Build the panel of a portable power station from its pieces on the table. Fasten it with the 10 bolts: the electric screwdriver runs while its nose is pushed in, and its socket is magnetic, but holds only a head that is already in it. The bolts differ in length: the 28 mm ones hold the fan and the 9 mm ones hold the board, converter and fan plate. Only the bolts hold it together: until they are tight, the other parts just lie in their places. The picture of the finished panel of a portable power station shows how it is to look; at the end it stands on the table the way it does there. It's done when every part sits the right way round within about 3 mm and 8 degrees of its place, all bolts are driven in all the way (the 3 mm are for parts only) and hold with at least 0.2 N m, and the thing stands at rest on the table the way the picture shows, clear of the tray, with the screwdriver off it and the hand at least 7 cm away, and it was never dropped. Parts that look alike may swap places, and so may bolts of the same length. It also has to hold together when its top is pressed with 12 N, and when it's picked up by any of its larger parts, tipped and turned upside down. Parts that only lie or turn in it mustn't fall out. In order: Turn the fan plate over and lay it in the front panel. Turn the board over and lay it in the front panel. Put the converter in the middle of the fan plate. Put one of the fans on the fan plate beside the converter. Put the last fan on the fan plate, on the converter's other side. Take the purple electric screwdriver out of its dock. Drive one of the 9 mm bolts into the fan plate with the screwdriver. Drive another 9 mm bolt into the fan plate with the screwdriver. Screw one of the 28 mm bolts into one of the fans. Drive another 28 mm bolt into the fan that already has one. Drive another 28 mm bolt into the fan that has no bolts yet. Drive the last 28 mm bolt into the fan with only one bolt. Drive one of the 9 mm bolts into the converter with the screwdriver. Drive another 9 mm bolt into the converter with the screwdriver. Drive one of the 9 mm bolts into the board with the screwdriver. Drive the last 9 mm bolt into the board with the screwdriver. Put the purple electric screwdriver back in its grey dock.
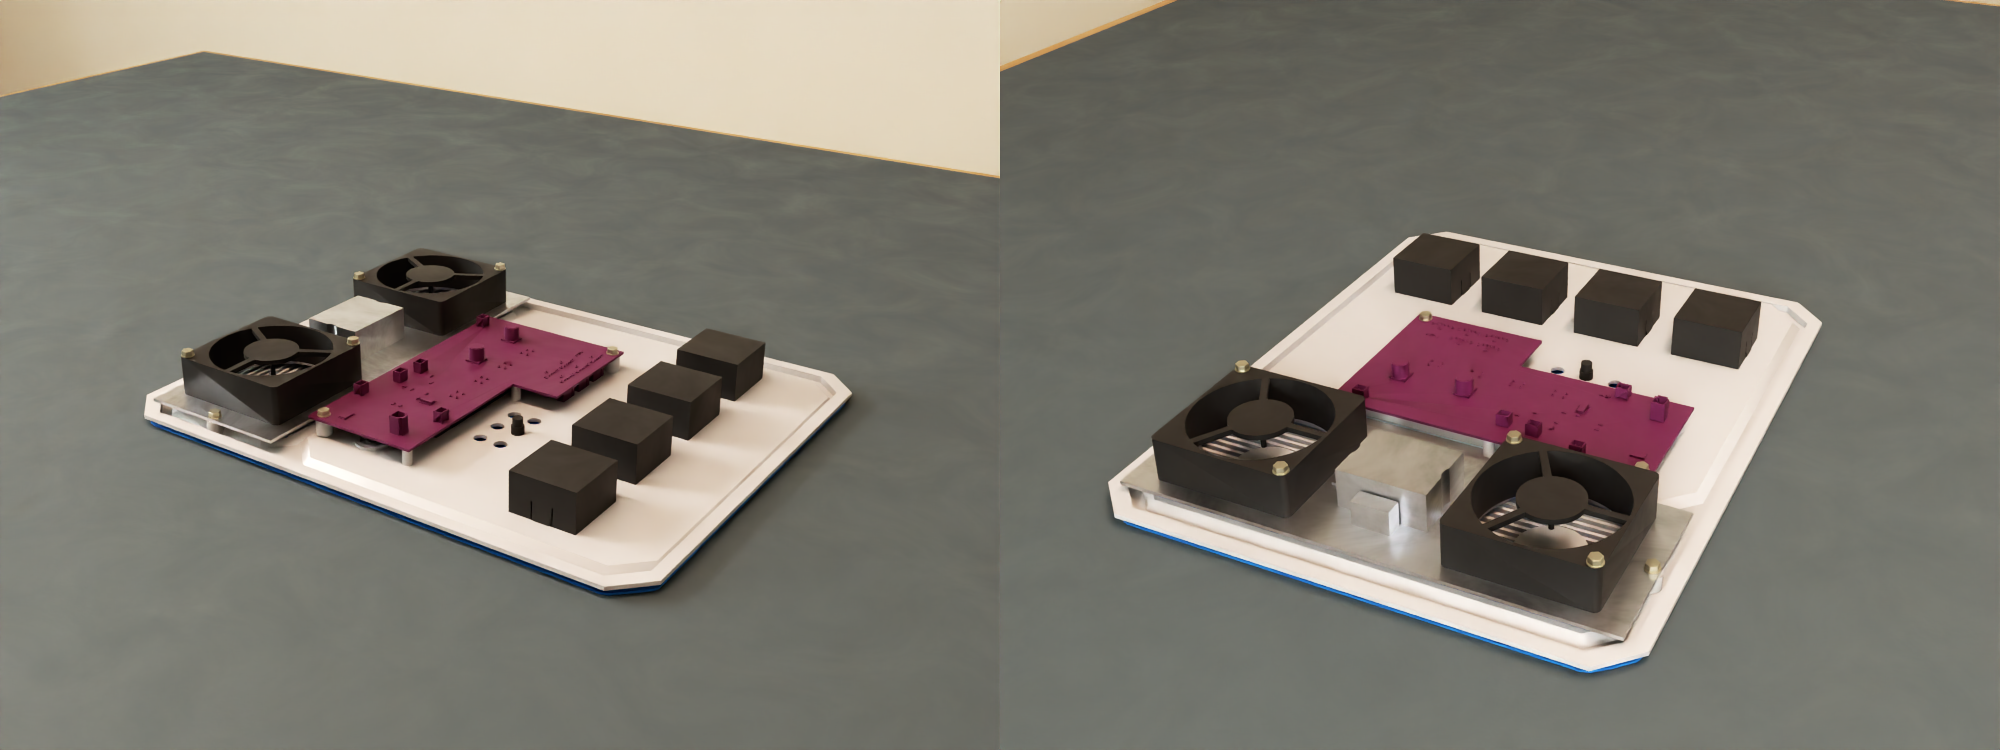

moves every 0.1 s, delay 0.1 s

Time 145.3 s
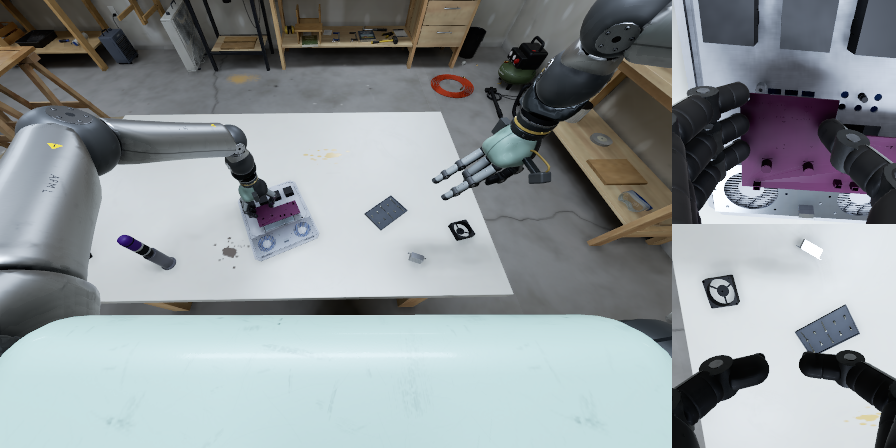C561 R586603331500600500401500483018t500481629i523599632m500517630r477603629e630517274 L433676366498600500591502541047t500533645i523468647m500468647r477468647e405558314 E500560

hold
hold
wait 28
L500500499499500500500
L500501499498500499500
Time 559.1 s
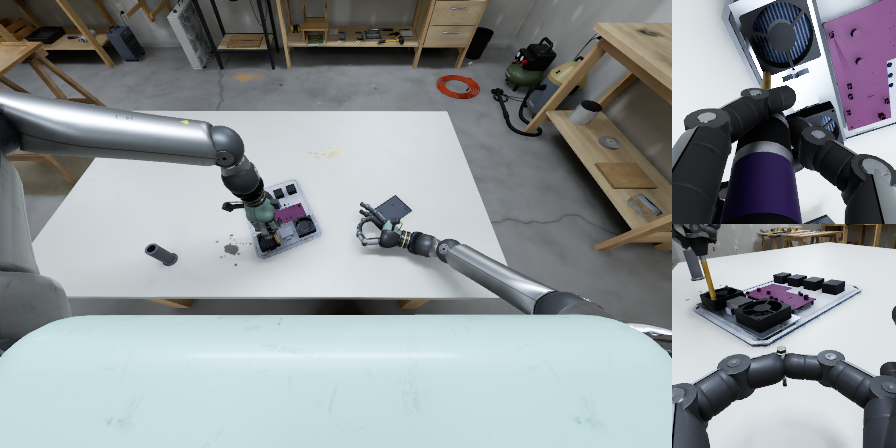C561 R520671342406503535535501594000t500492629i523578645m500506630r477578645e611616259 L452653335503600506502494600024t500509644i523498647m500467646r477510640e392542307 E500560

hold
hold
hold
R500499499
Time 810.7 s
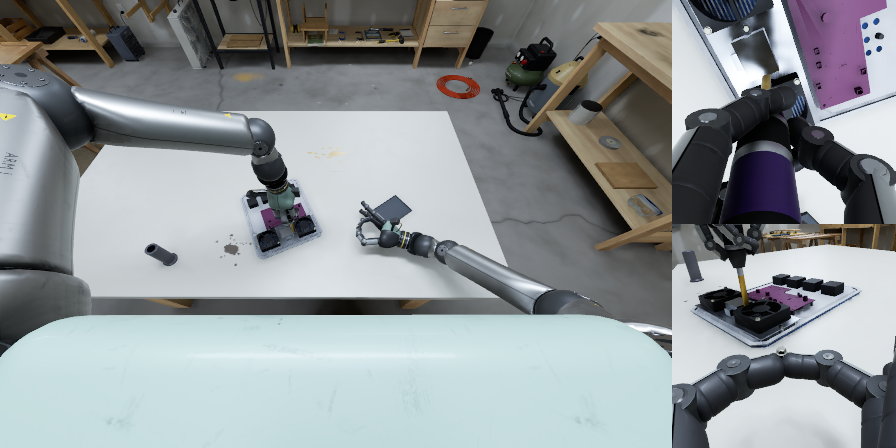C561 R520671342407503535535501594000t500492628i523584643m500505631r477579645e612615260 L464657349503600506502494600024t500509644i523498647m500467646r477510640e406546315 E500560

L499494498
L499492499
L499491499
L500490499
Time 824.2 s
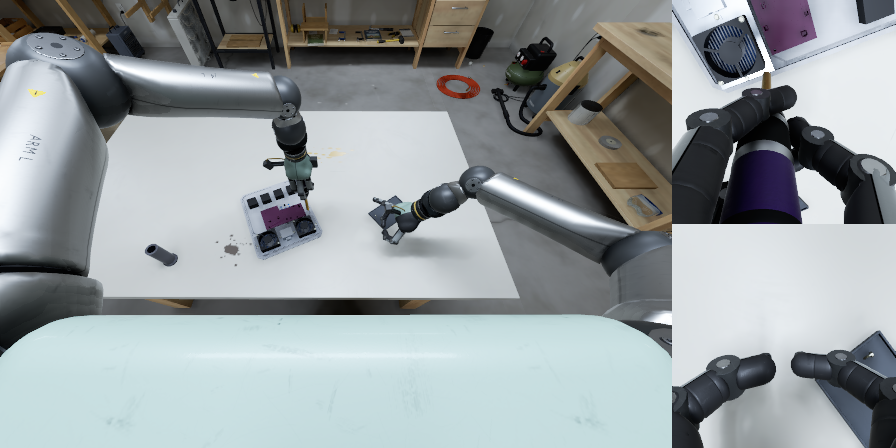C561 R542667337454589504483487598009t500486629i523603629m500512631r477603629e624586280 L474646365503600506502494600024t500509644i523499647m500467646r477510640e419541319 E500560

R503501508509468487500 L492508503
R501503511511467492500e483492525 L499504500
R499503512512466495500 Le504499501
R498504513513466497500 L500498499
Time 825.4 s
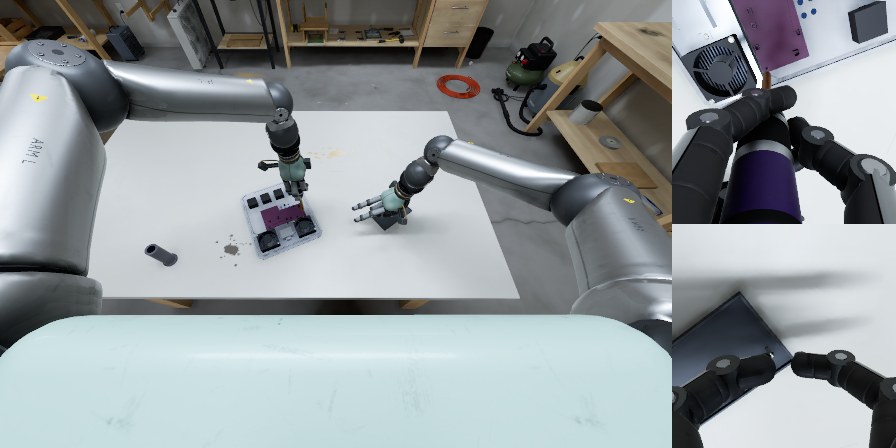C561 R542673355473596502407475473009t500486629i523603629m500512631r477603629e608578301 L472648367502600506502493600024t500509644i523499647m500467646r477510640e419542319 E500560

R499504514511466496500e486491514
R499504512509469497500
R499502510508474497500
R499501507506481498500
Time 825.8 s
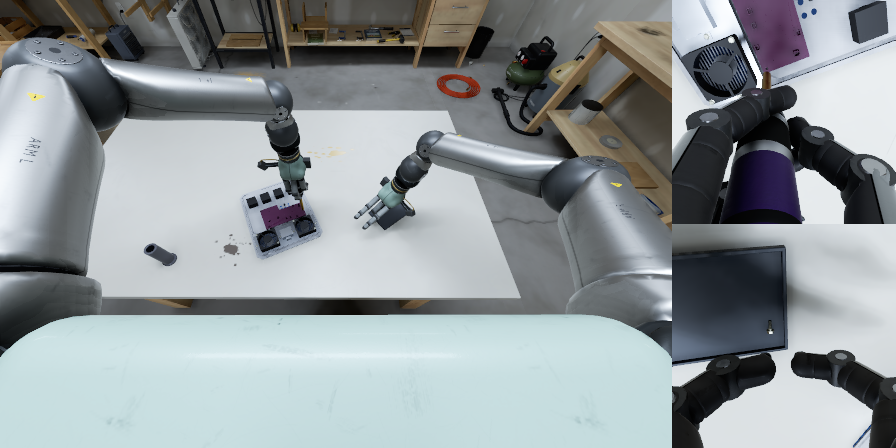C561 R542674361477597504429486431009t500486629i523603629m500512631r477603629e603574305 L472648367503600506502493600024t500509644i523499647m500467646r477510640e419541319 E500560

R500501503504488498500
R499500501502494499500
hold
hold
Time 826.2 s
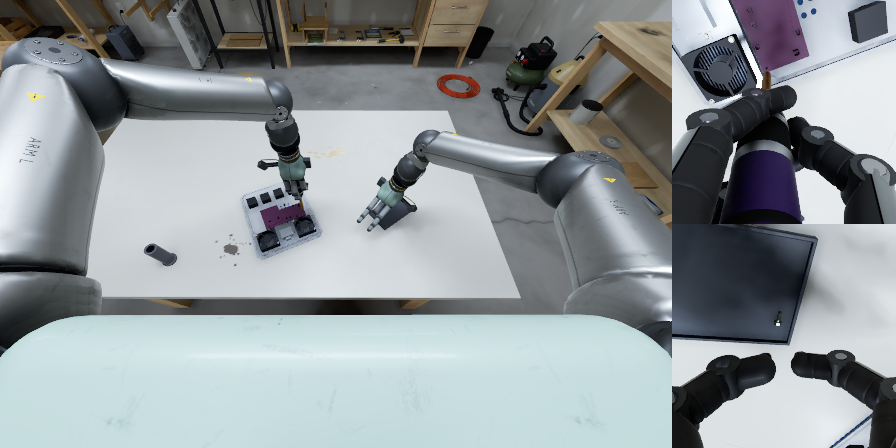C561 R542675362478597505437489423009t500486629i523603629m500512631r477603629e602574306 L472648367503600506502494600024t500509644i523499647m500467646r477510640e419541319 E500560

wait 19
Lr500501499
hold
hold
hold
hold
hold
hold
hold
hold
hold
hold
hold
hold
hold
hold
hold
hold
hold
hold
Lr500500501
hold
hold
Lr500501499
R500502498500501499500 L500501498
R500506498499503499500 L500504498
R499513498497507497500 L500508498
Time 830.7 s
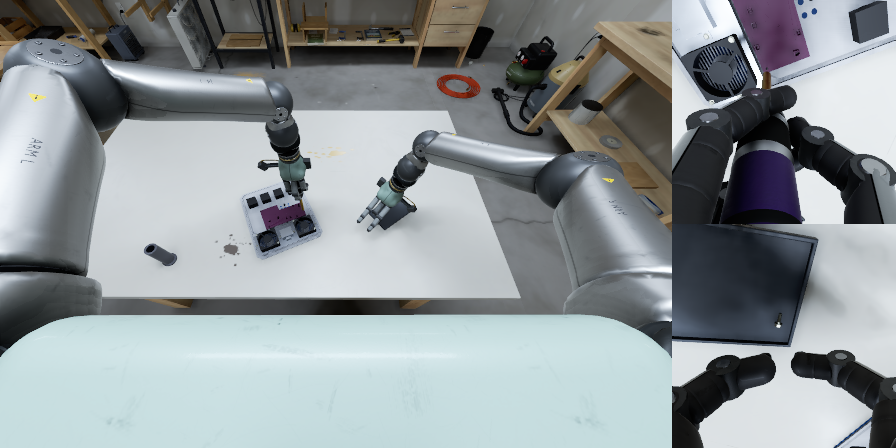C561 R542676362479598505435489424009t500486629i523603629m500512631r477603629e601575307 L472649366502600506502493600024t500509644i523499647m500467646r477510640e419542319 E500560

R499518499495510495500 L501510499
R499519499496509496500 L501509499
R500516498498506497500 L500505499
R500512497499503498500 L499502498
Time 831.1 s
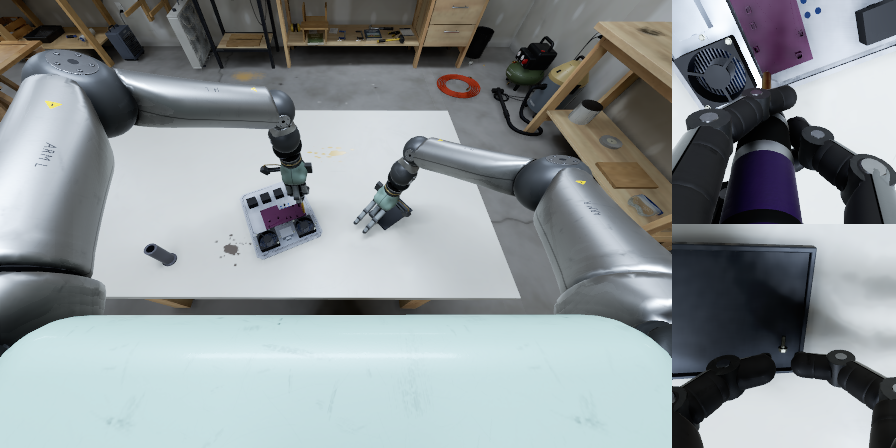C561 R542684362484599501426489434009t500486629i523603629m500512631r477603629e594579308 L472653366503600506502494600024t500509644i523499647m500467646r477510640e420545319 E500560

R500508498 L499500498
R500505499 L499499498
R500504499t500501500m500499500 L500499497
Rt500504500m500495500 L501499498
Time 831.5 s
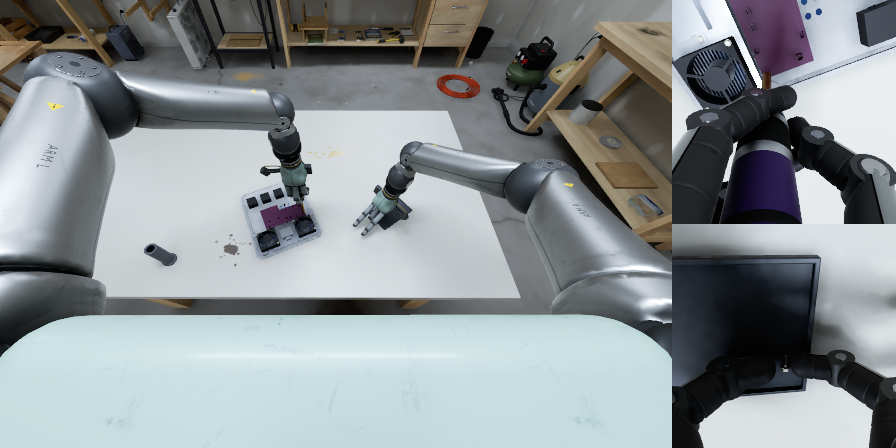C561 R542687362485599501425489435008t500486629i523603629m500511630r477603629e592580309 L472654366503600507502493600024t500509644i523499647m500467646r477510640e420545320 E500560

Rt500505500 L502499500
Rm500496501 L501499501
Rt500504501m500496501 L499499501
Rt500503501 L497499499
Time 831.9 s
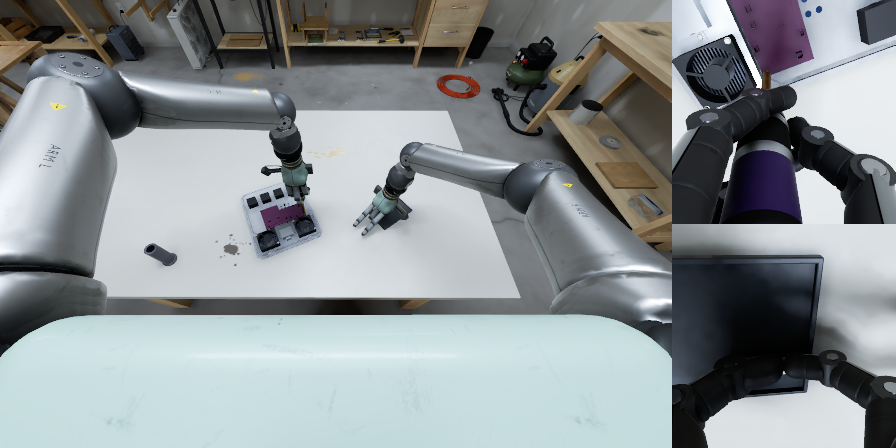C561 R542688362485599501425489434000t500491628i523603629m500506630r477603629e592580309 L472654367502600506502494600024t500509644i523499647m500467646r477510640e421545320 E500560

Rt500503501m500498500 L497499496
R499501498t500500499i500500501m500498498 L499498496
Rt500501498i500497503m500494496r500498502 L502498498
R499500498t500503497i500494505m500491494r500494505
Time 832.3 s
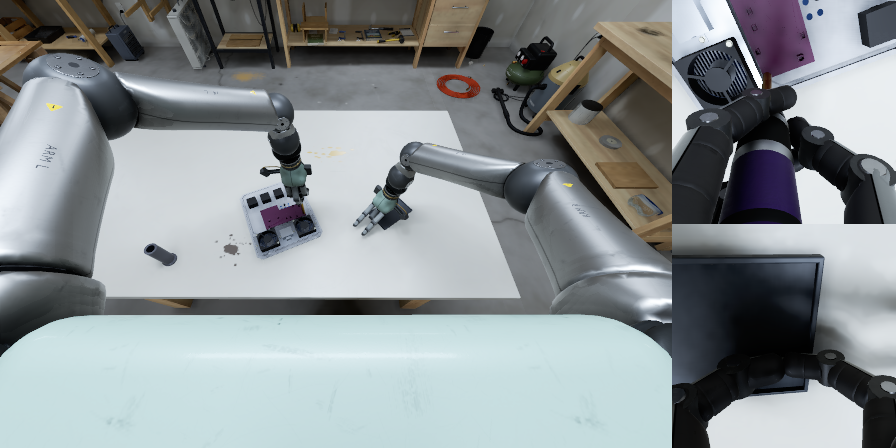C561 R542688362485599501425490435000t500491628i523602629m500506630r477602630e592580309 L472654366503600507501493600024t500509644i523499647m500467646r477510640e420545320 E500560

R500497498i500494505r500492506 L501499501
R500494499i500494505m500493496r500493506 L499499501
R500490499i500494505r500494505 L497498500
R500488498500497500500i500493505r500493504 L497498497
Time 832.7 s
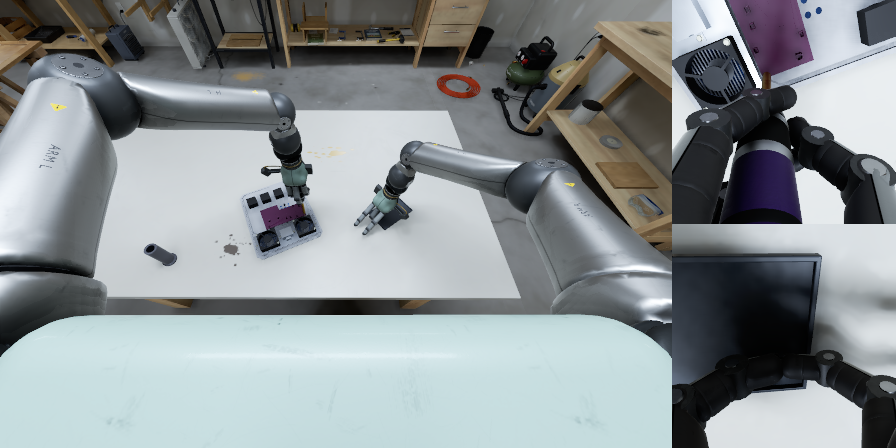C561 R542686362485599501425489434000t500491628i523595635m500505630r477594636e593579309 L472654367503600506502494600024t500509644i523499647m500467646r477510640e420545319 E500560

R501487499500493500500i500493505 L499498495
R503491500501485500500i500493504r500497502 L501499497
R506496500502477500500i500494504 L501499499
R508499500502472501500i500495503 L501500500
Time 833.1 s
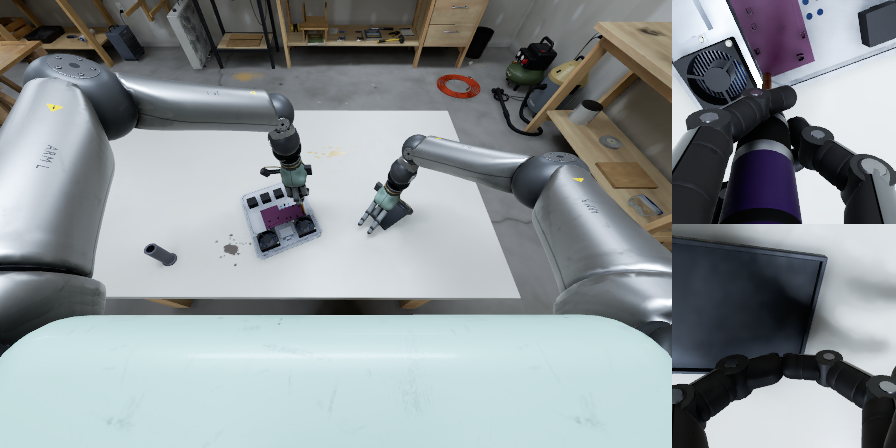C561 R544682362485599499441491420000t500491628i523587641m500505630r477586642e594576310 L472654366503600507501493600024t500509644i523499647m500467646r477510640e420546319 E500560

R508499499502472501500i500495502
R506503499502478501500i500498501 L500499498
R503508500502486500500i500498501
R501511499501493500500i500496502
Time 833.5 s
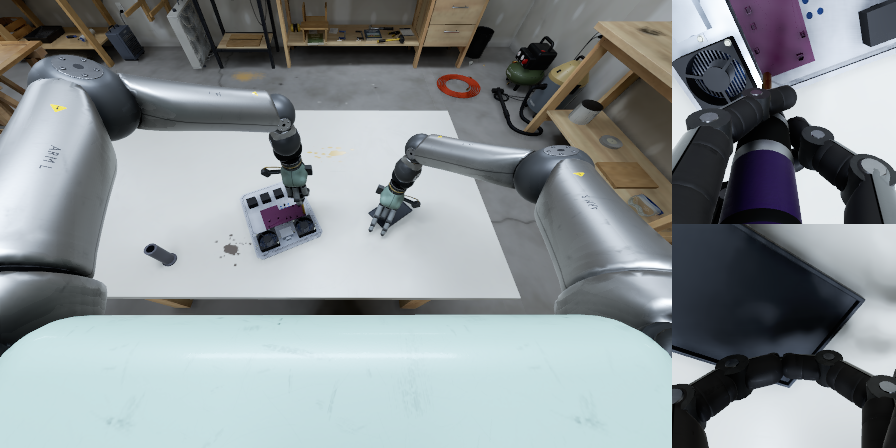C561 R547684362485599497471492405000t500491628i523583643m500505630r477587642e593575310 L472654366502600507502493600024t500509644i523499647m500467646r477510640e420546320 E500560

R500510499500497500500i500497501m500494497r500502499
R500506499t500502499i500501500m500498499r500501500
Rt500499500i500501500m500501500
hold
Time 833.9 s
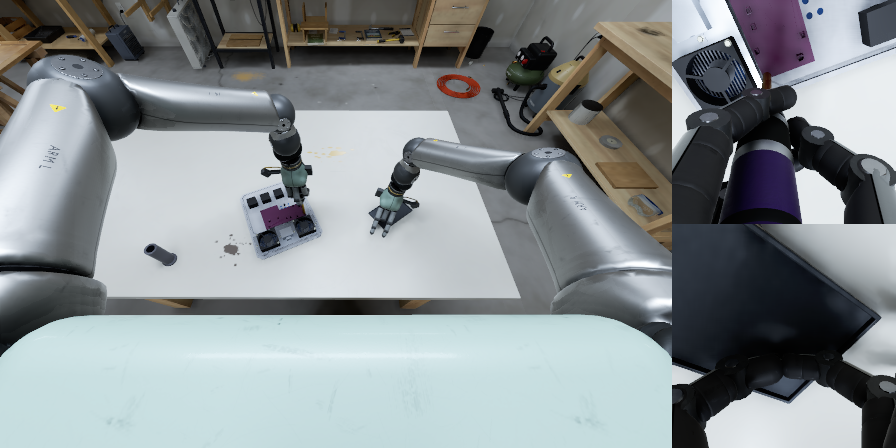C561 R547687363485599496474492404000t500491628i523584643m500505630r477587642e591576311 L472654366503600507502493600024t500509644i523499647m500467646r477510640e420546320 E500560

R500501497m500501500
Rt500498500i500500499m500502500
Rt500497500i500501499m500503500r500502499
Rt500496500m500505500
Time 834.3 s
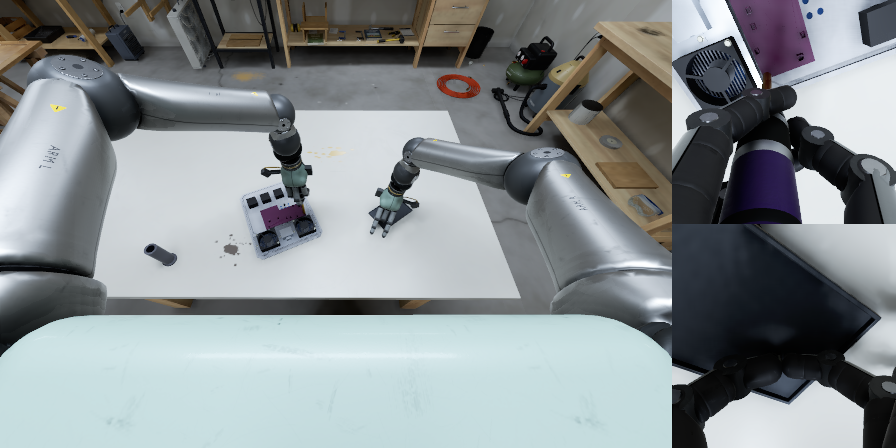C561 R547687362485599495474491404001t500489628i523584642m500507630r477586642e591576311 L472655366503600507502493600024t500509644i523499647m500467646r477510640e420546320 E500560

Rt500498500
hold
Rm500501500
Ri500499501
hold
R500496498e500496501
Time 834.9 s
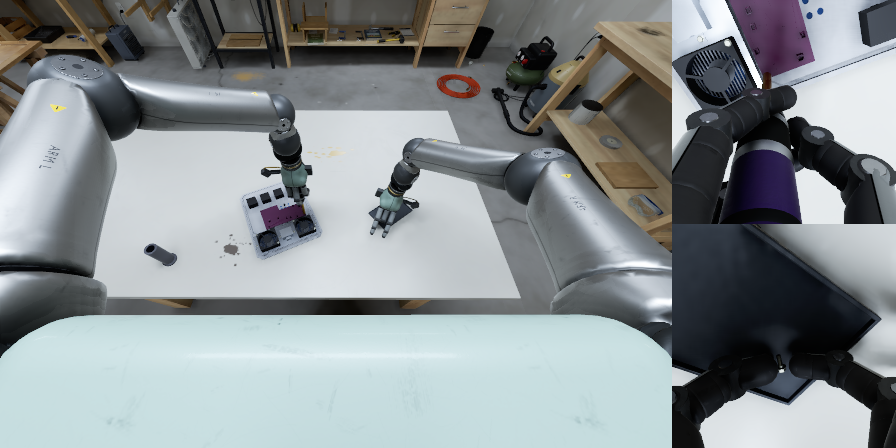C561 R547687362485599496474492404006t500487628i523585642m500511630r477588641e591576311 L472654366503600507502493600024t500509644i523499647m500467646r477510640e420546319 E500560

R500491498501501500500
R500484498501505500500
R499479499500511500500i500509494m500501500r500507495
R500484499498521500500t500499500i500511493r500511492
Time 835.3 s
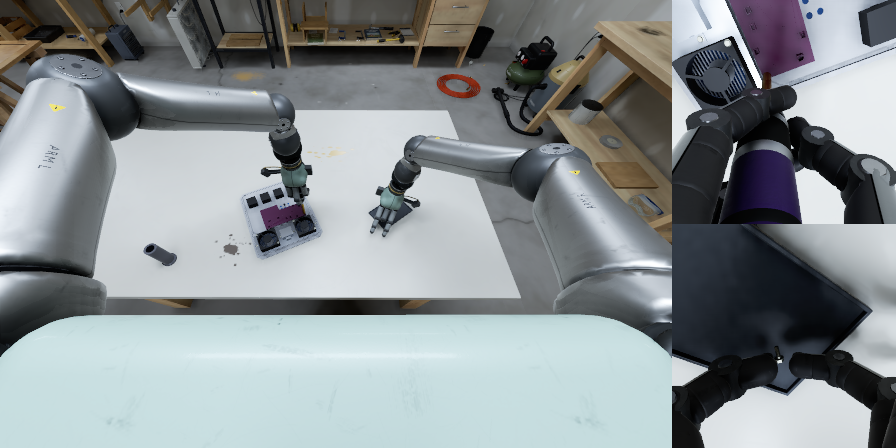C561 R547682362485599497469492405006t500487628i523584642m500511630r477588641e595573310 L472654366503600507502493600024t500509644i523499647m500467646r477510640e420546319 E500560

R500492499496529500500i500512492
R500497498496533500500i500510492m500501500r500508493 L500499499
R500497499496535500500
R501497499496535500500r500504496
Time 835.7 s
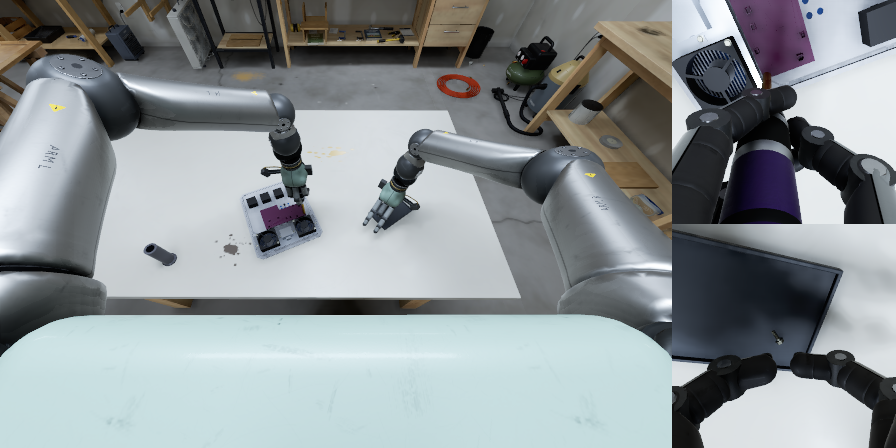C561 R546679362484599499431488428008t500486628i523598633m500512630r477598633e597575308 L472654366502600507502493600024t500509644i523499647m500467646r477510640e420546320 E500560

R500497500496535500500i500503498r500504496
R499497499496535501500r500507494
R499498498495534501500i500504496
R500497499495534501500i500504497r500504496e499505498
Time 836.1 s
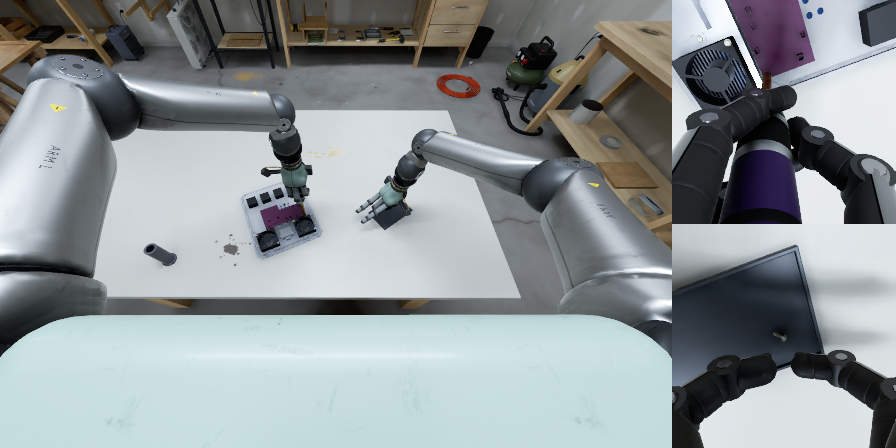C561 R546678362483599501405484474008t500486628i523599632m500512630r477600632e599579306 L472654366502600507502493600024t500509644i523499647m500467646r477510640e420546320 E500560

R500497499496534501500
R500496499496534502500
R500497499495535502500
R500497499495535502500
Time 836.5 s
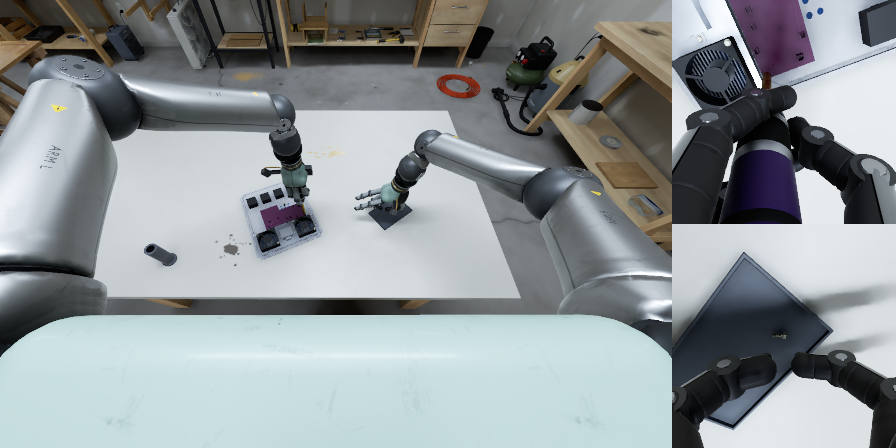C561 R547677363482598503405482527008t500486628i523602629m500512630r477602629e601582304 L472655366502600507502493600024t500509644i523499647m500467646r477510640e420546320 E500560

R500497499495535502500
R500497499495535502500
R499497499495534502500
R499497499495534502500
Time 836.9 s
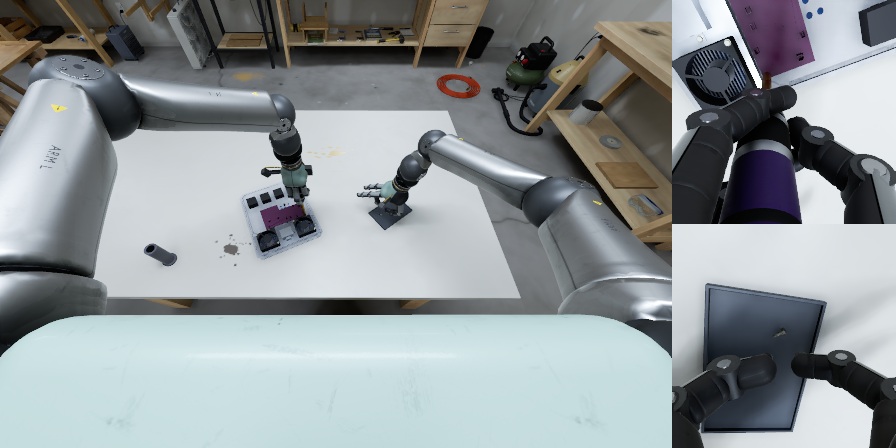C561 R547677363482598505433484572008t500486628i523602629m500512630r477602629e601586301 L472655366502600507502493600024t500509644i523499647m500467646r477510640e420546320 E500560

R500497499495534503500e500504497
R500497499496534503500
R500497499495533503500
R499498498496529503500
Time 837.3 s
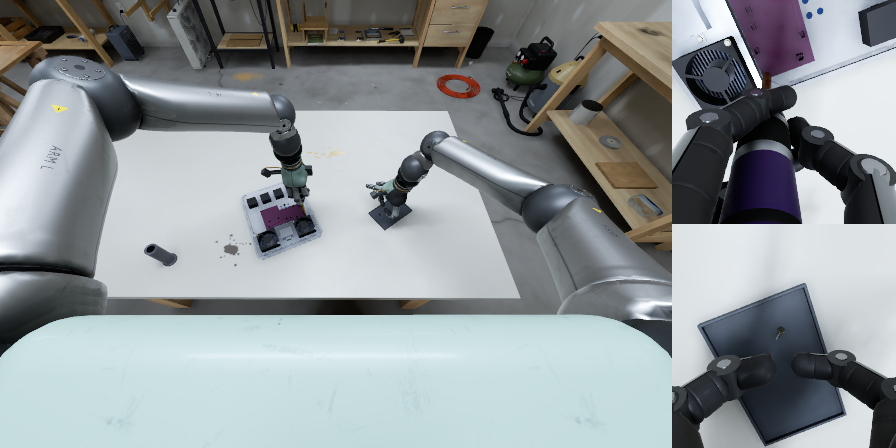C561 R546676363481598508478488597008t500486628i523602629m500512630r477602629e602588299 L472655366502600507502493600024t500509644i523499647m500467646r477510640e420546320 E500560

R499498498497523502500
R500498499497517502500
R500498499498513502500
R500499498499507501500
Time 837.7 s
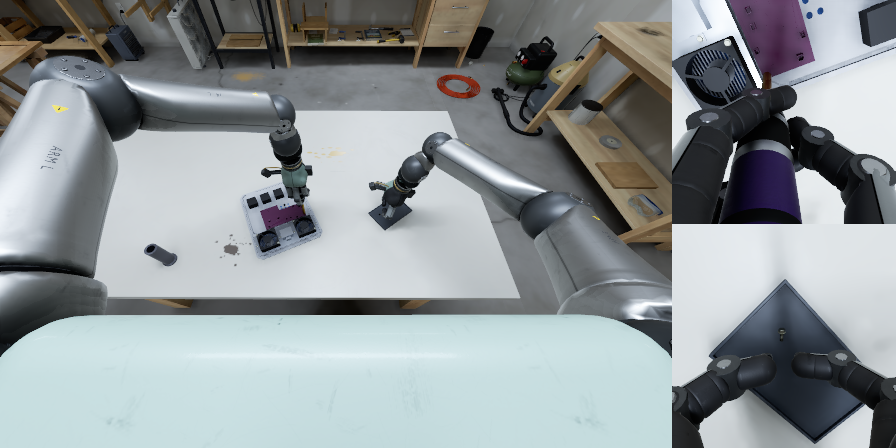C561 R546675363480598509511493599008t500486628i523602629m500512630r477602629e603590298 L472655366502600507502493600024t500509644i523499647m500467646r477510640e420546320 E500560

hold
hold
hold
hold
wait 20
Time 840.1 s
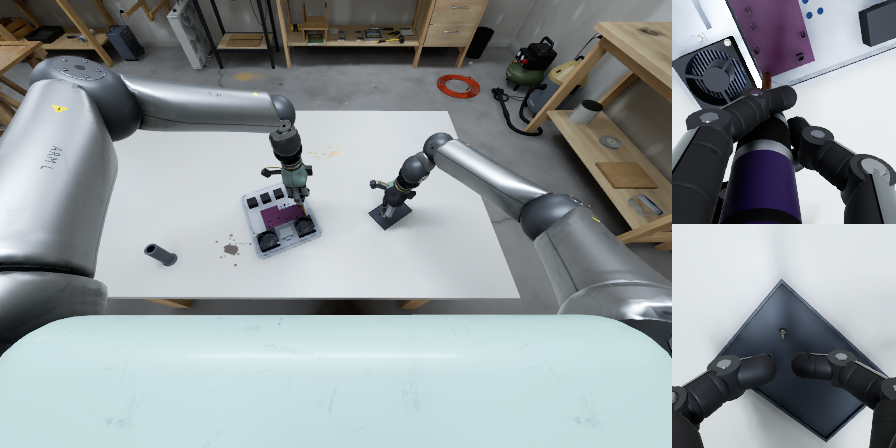C561 R547675363480598509515494599008t500486628i523602629m500512630r477602629e603591298 L472655366502600507502493600024t500509644i523499647m500467646r477510640e420546320 E500560

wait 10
R499501499
R499506499 L500501499
R499513499 L500504499
R500520500500499500500 L499505499
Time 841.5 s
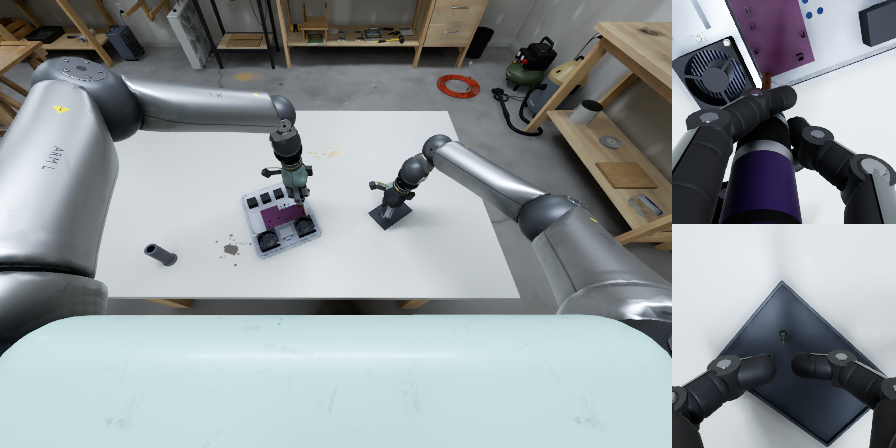C561 R546679363480598509515494599008t500486628i523602629m500512630r477602629e602592298 L472655367502600507501493600024t500509644i523499647m500467646r477510640e421547320 E500560

R500524500 L499505499
R500519500 L499504499
R500511500 L499504498
R500506499
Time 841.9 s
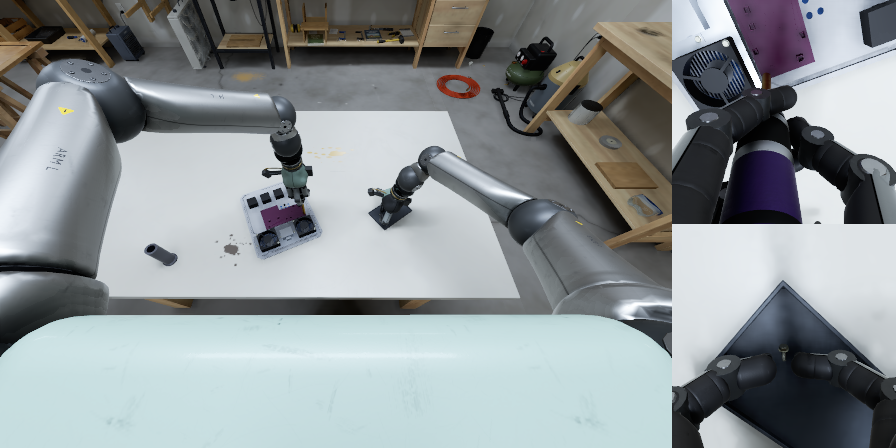C561 R546687364480598509514494599008t500486628i523602629m500512630r477602629e599595298 L472656367502600506502494600024t500509644i523499647m500467646r477510640e421547320 E500560

R500504499
hold
Rt500500501
Rm500499500
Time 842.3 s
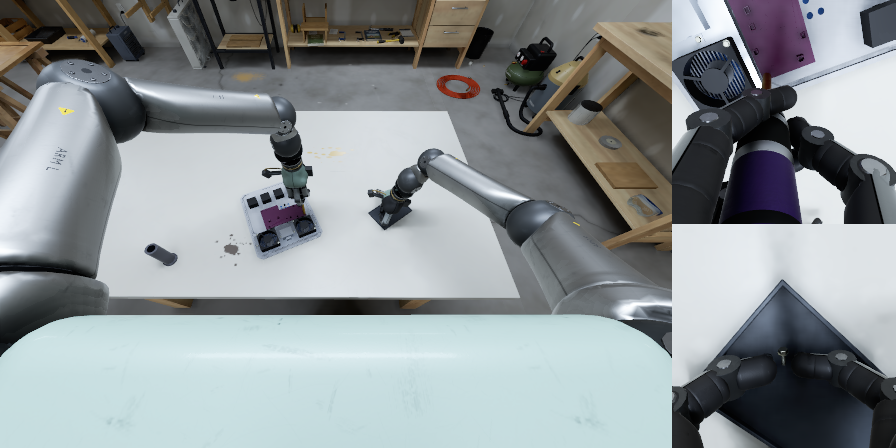C561 R547688364480598509514494599008t500486628i523602629m500512630r477602629e599595298 L472656367502600506502494600024t500509644i523499647m500467646r477510640e421547320 E500560

Rt500503501m500496500
Rt500504501m500495500
Rm500495500
Rt500503501m500495500
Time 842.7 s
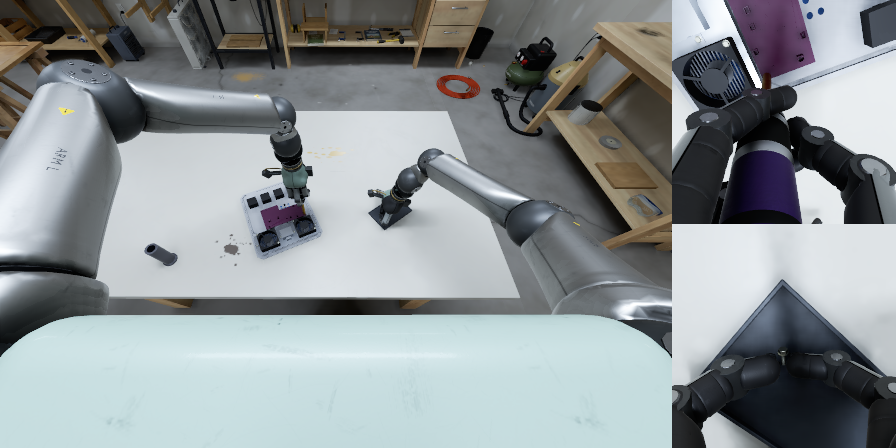C561 R546688364480598509514494599001t500489628i523602629m500508630r477602629e599595298 L472656367502600506501494600024t500509644i523499647m500467646r477510640e421547320 E500560

Rt500503501m500496500
Rt500503501
Rt500503501m500499500
Rt500500499i500499501m500497498r500499501
